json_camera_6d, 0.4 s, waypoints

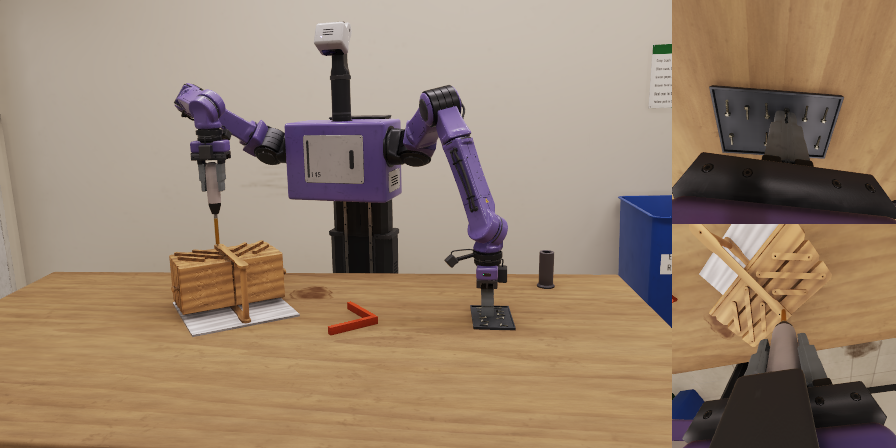R -330 -101 1658, 3 98 22, -99 0 15, 36. L 373 214 1516, 5 98 21, 26 -21 94, 2. Base. Camera 1324, -4 -98 -21
{"right": {"position": [-0.330, -0.101, 1.658], "rotation": [-0.148, 0.218, -0.965, -0.988, 0.000, 0.152], "gripper": 0.036}, "left": {"position": [0.373, 0.214, 1.516], "rotation": [-0.963, -0.005, 0.269, 0.263, -0.215, 0.940], "gripper": 0.002}, "base": [0.000, 0.000, 0.000]}

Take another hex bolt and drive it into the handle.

{"right": {"position": [-0.330, -0.095, 1.659], "rotation": [-0.144, 0.216, -0.966, -0.989, 0.001, 0.148], "gripper": 0.001}, "left": {"position": [0.373, 0.216, 1.517], "rotation": [-0.965, -0.004, 0.261, 0.256, -0.215, 0.942], "gripper": 0.000}, "base": [0.000, 0.000, 0.001]}
